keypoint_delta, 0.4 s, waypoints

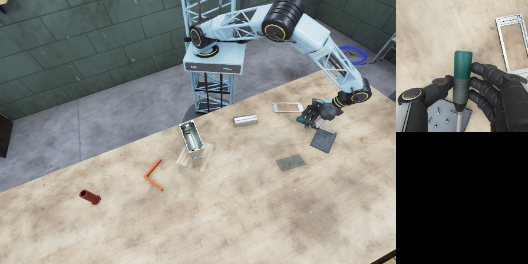R 523 903 648, -37 92 12, 30 0 95, 25, tips 0 -26 175, 30 24 178, 0 23 178, -30 22 178. Base. Camera 970, -8 82 56, 100 10 0

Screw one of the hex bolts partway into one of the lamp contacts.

R505500505505501521499500492t500523491i500488496m500486495r500487495 B500500500
